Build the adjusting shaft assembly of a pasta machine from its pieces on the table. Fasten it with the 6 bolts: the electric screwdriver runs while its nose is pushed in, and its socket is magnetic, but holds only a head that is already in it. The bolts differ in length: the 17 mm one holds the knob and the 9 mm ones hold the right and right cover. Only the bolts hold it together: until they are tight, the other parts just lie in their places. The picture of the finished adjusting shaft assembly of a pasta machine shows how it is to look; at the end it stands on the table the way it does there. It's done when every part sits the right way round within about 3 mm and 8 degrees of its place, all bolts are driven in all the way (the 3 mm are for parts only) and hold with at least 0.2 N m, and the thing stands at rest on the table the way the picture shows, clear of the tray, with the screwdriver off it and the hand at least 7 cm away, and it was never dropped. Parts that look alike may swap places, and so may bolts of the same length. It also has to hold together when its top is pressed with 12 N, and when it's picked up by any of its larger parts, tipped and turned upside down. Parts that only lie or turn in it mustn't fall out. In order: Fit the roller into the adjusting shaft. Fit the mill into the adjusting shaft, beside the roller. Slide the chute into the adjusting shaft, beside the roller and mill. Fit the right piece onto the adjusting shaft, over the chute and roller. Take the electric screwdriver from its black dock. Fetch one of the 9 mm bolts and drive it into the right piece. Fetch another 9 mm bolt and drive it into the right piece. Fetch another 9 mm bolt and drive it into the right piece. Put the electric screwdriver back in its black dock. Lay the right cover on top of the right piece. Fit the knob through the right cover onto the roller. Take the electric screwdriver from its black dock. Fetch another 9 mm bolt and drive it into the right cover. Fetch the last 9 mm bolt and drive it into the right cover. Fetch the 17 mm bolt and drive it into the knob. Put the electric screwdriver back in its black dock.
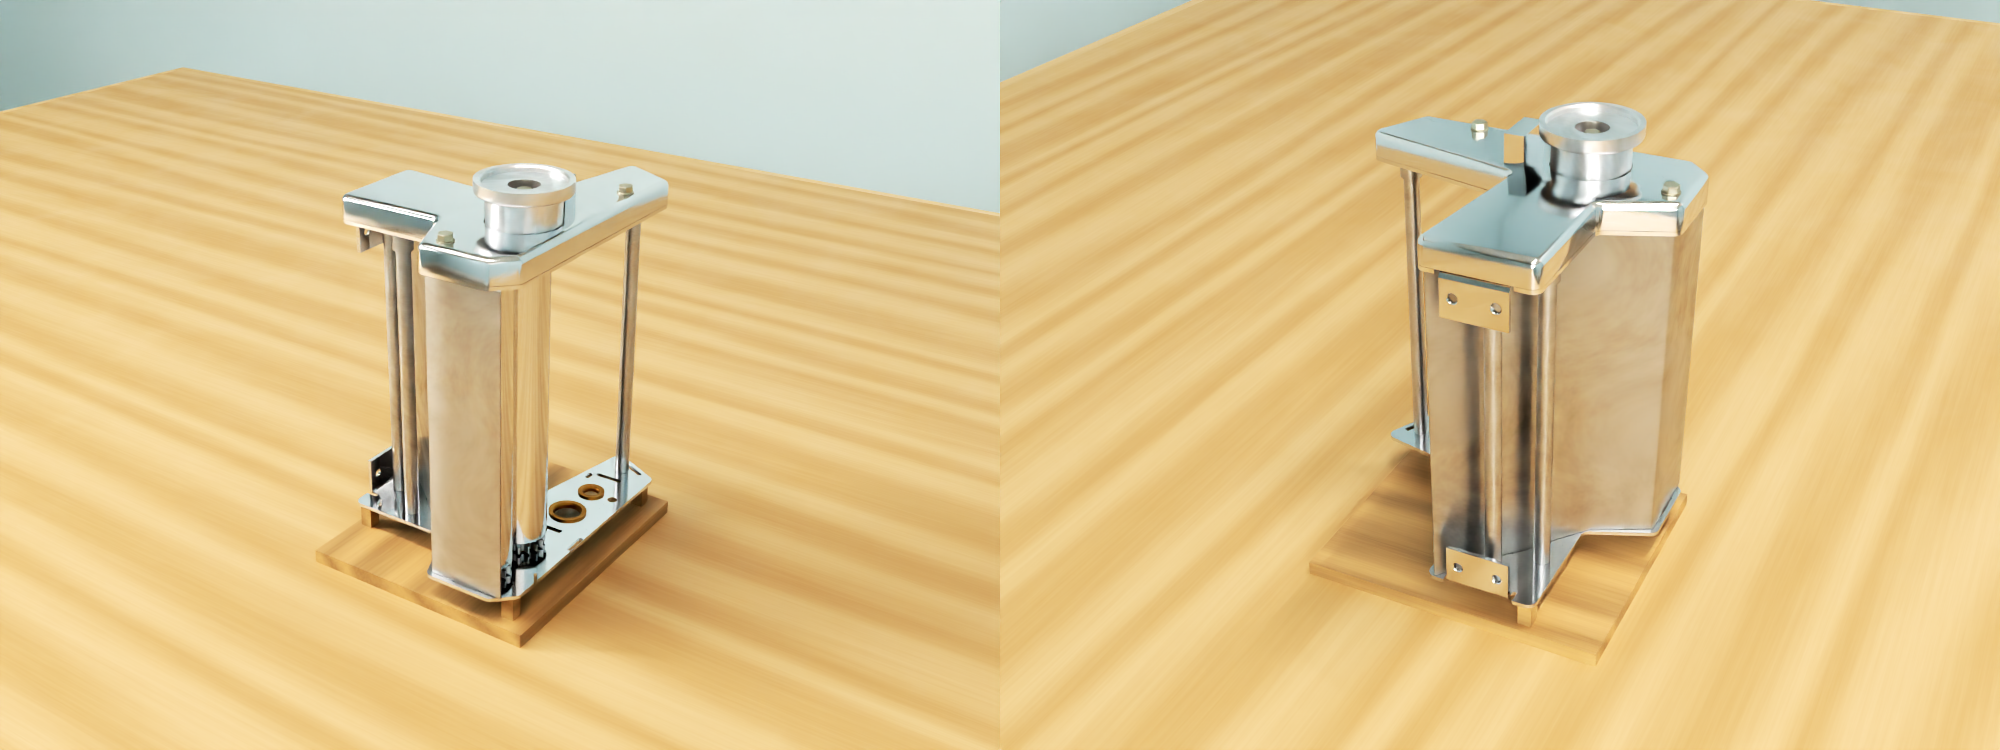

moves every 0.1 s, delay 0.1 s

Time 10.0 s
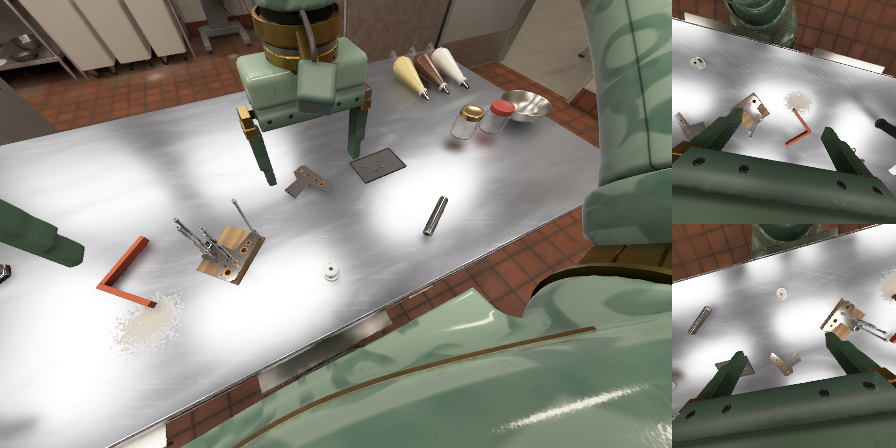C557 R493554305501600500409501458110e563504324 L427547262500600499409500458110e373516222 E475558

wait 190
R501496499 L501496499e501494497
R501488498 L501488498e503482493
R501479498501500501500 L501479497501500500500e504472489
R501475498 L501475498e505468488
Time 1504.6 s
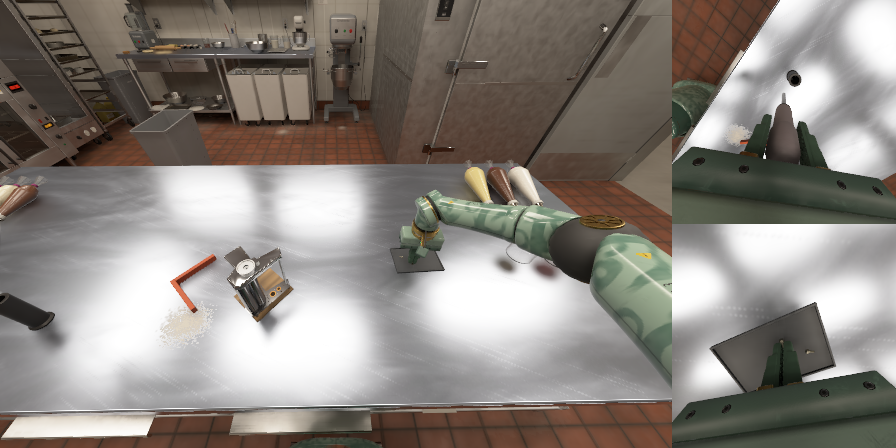C544 R561646354501600499401501512002e589559295 L321567308500600500451500587034e368530256 E500544

R494473499500503502500 L532492506501511497500e494499483
R487466497500506504500e510482500 L541491508501514496500
R478469496499510506500 L548490509502516495500e496500488
R471481494498513509500e506497500 L550491509502517494500
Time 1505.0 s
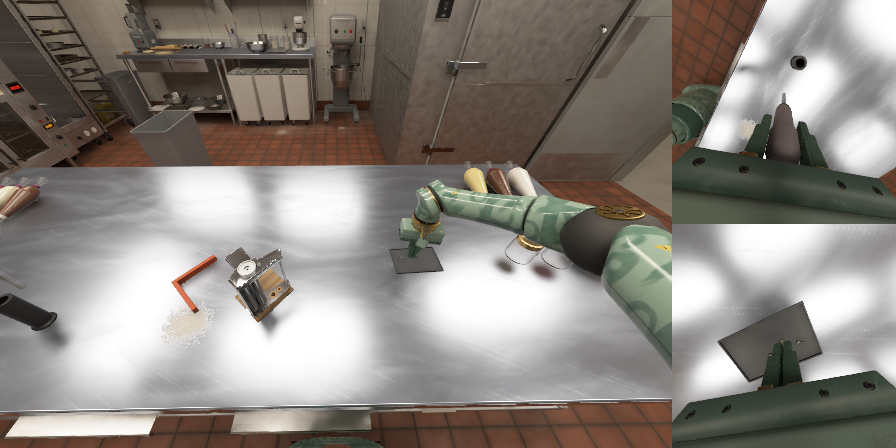C544 R558637354498600500401498516002e592554295 L333565312503600501464501593034e366531251 E500544

R466482494498515511500 L550489509503517494500e498498494
R466487491498516511500 L549491508503517495500
R465484493498516511500 L549488508503517495500
R465487491496515510500 L549490507503517495500
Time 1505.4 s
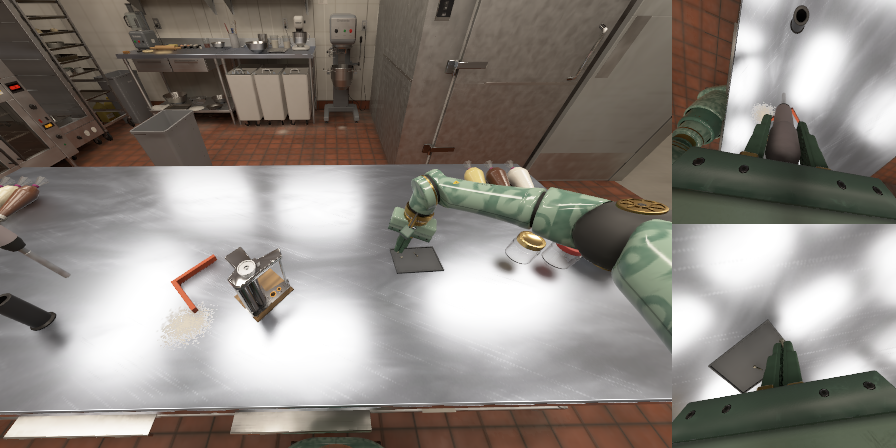C544 R545629352484599500408485536002e593552295 L353562316511599502488499599034e365532247 E500544

R466486493495515510500 L550490509503517495500
R467485493495515511500 L551490509504517495500
R467485491495515511500 L551490509504517495500
R467484491495514510500 L550489509504516495500
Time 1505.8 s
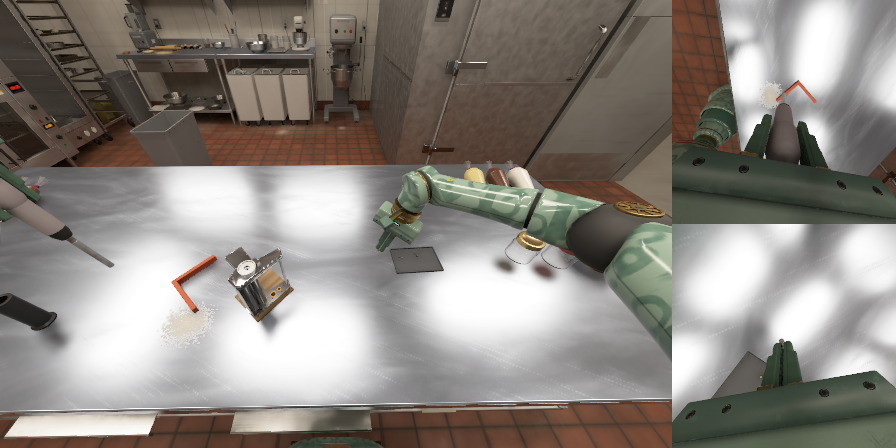C544 R530623349469595499422476557002e592554295 L374559319517598503513494599034e365532249 E500544

R466484492494514510500 L549490510505516495500e505495513
R465483492493514511500e497509502 L548490510505516495500
R465483492493514511500 L548490509506517495500e507496515
R466486493492514511500e495511502 L548491509506517496500
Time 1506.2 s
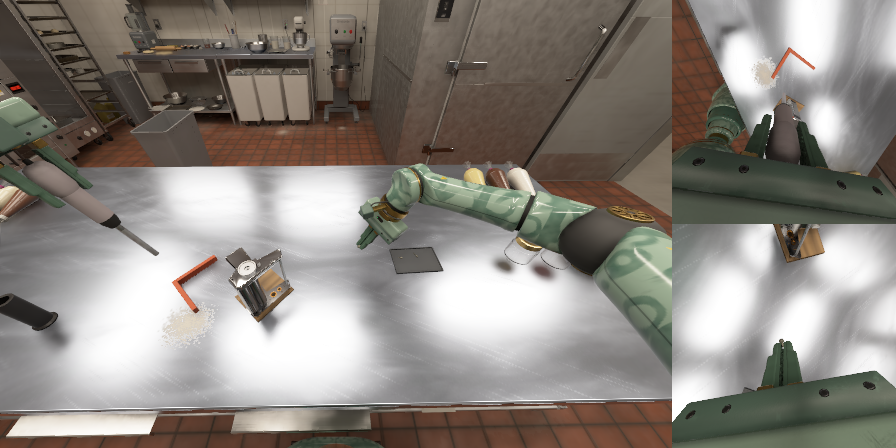C544 R515616346455589499440471574002e591556295 L395555323525597505535487593034e367531256 E500544

R466483493492513511500 L549488509506516496500e509496518
R467488491491513510500 L550492508506516495500
R467482494491513510500 L550489510507516495500
R466484492490512510500 L549491510507516496500
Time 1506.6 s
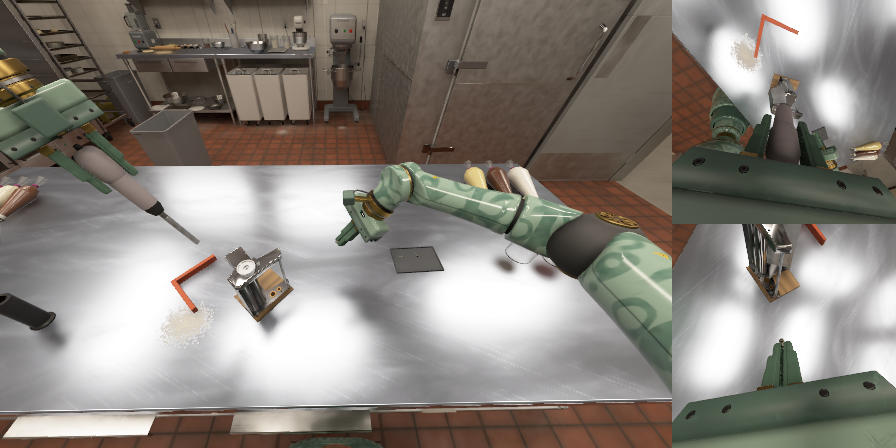C544 R502610343443582498458472586002e587558295 L413552326530595506553478582034e371529263 E500544

R466484493490512511500 L548489510507516496500
R466485493489511511500 L549489510507516496500
R467484492489511510500 L549489509508515496500
R467483491489511510500 L547491508508514496500
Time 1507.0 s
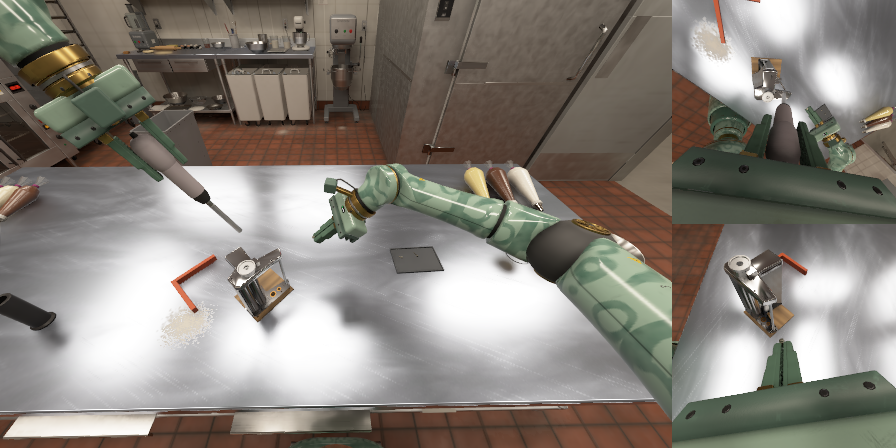C544 R488604341431573498478482596002e582563296 L433548330537593507569468565034e378529273 E500544

R472481493492508508500 L539498506506511496500
R480480495495504505500 L527509504503506498500
R489485496 L515510503501503499500
R496492497 L506504501501501499500
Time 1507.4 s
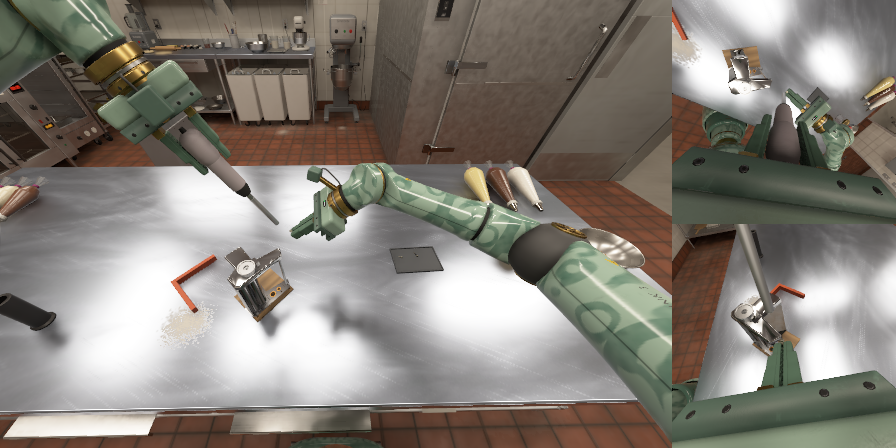C544 R474595338422563498493494600002e577564297 L452548334542590508578460548034e384530281 E500544

hold
hold
R501499500
hold
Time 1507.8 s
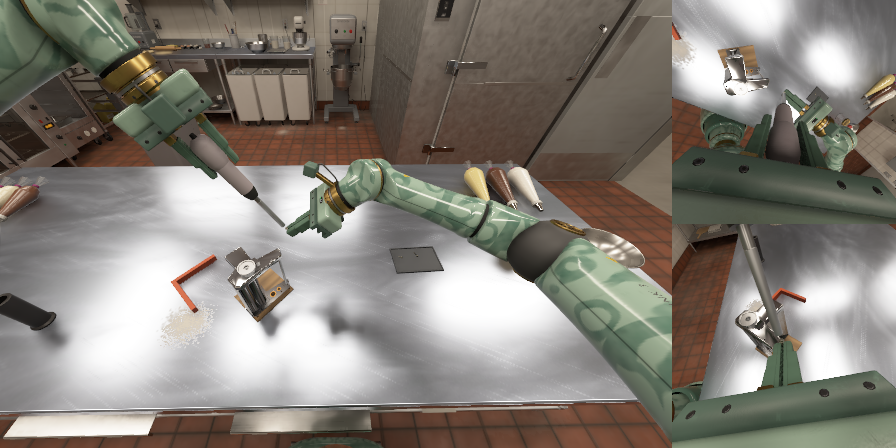C544 R473593337422562498493494600002e577563298 L453550334543590508578459547034e385531281 E500544

hold
hold
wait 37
R500499499504499500500
R499497499509496501500
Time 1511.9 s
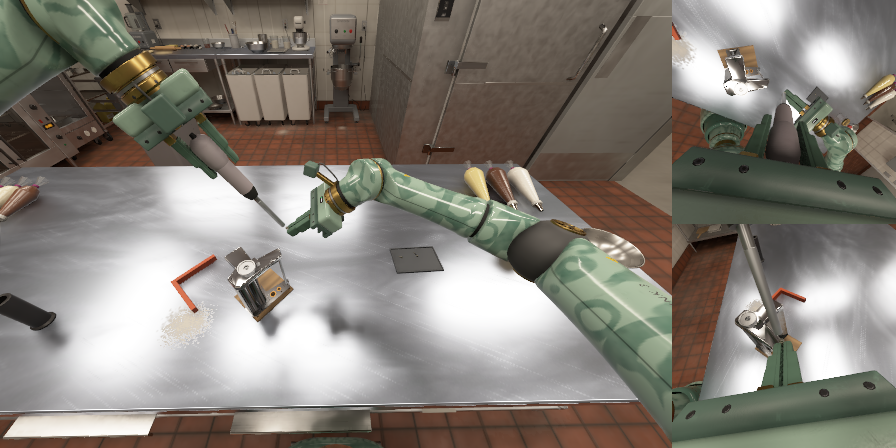C544 R474593337422562498493494600002e577563297 L453550334543590508578459547034e385531281 E500544

R498495499512494501500
R498495500513494501500
R498495500510495501500
R498495499
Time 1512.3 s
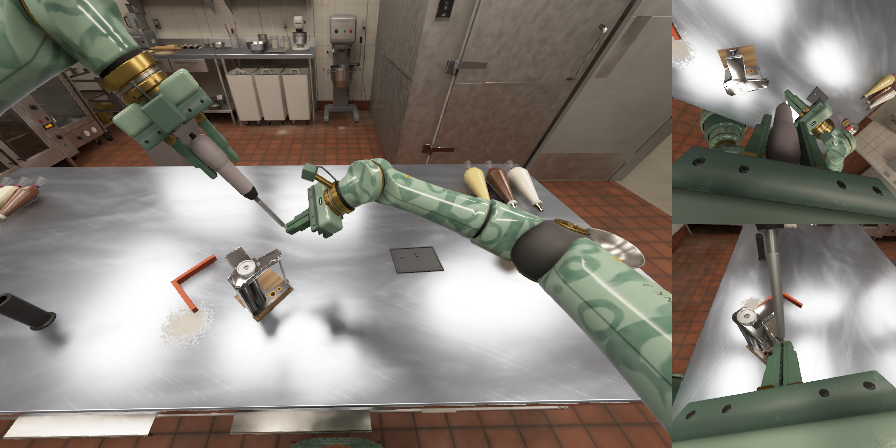C544 R473592338421562503485477596002e578563297 L453550334543590508578459547034e385531281 E500544

R498496499
R498498499
R499498500
R501498501
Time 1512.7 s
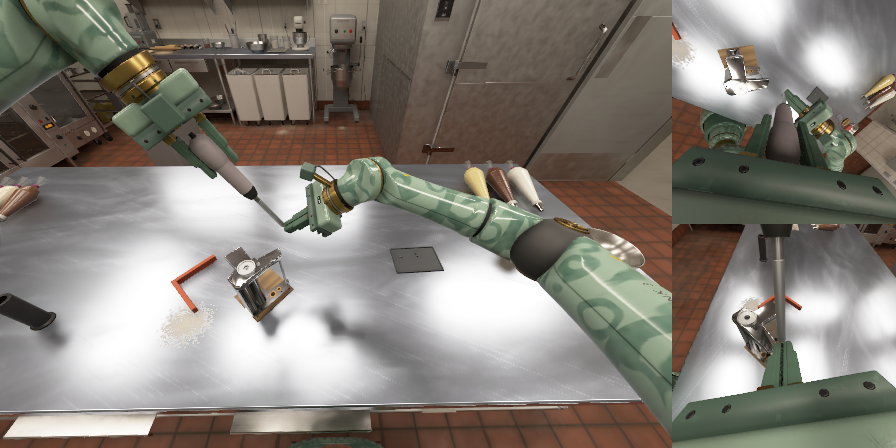C544 R472591338421561503484475596002e577563298 L453549334543590508578459547034e385531281 E500544

R501498502
R499498502
R498498501497502500500
R500498499492504500500
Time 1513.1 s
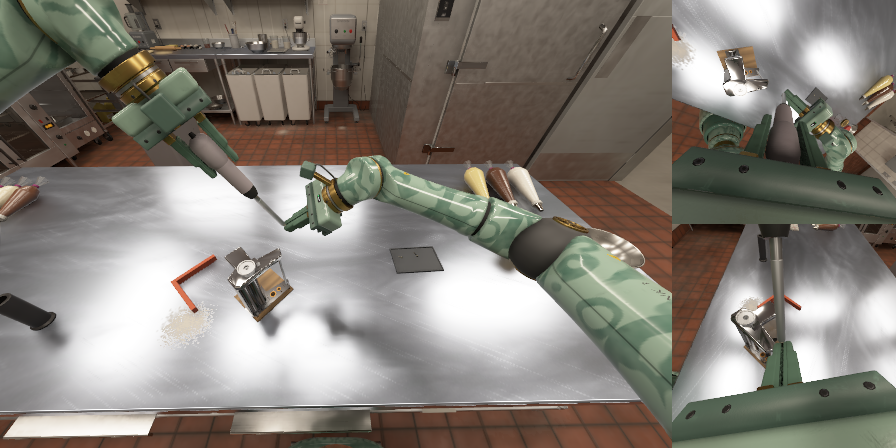C544 R472591338421562502484476596002e577562298 L453549334543590509578458547034e385531281 E500544

R501498497489506500500
R501498496488506500500
R499497496491505500500
R498496497495502500500
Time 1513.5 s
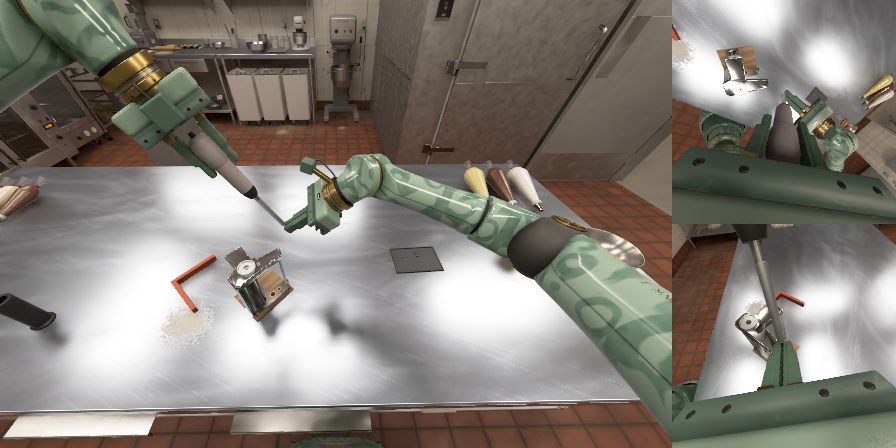C544 R472591338422562499492491599002e576562298 L453549334543590509578458547034e385531281 E500544

R498495497
R498494498
R498494498
hold
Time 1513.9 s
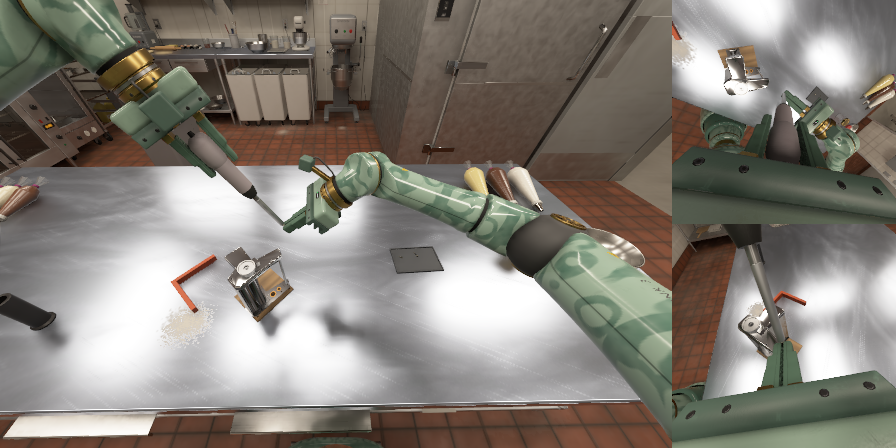C544 R472590337422563498493494600002e576561298 L453549334543590508578459547034e385531281 E500544

R498495499
hold
R499498499
R500501499
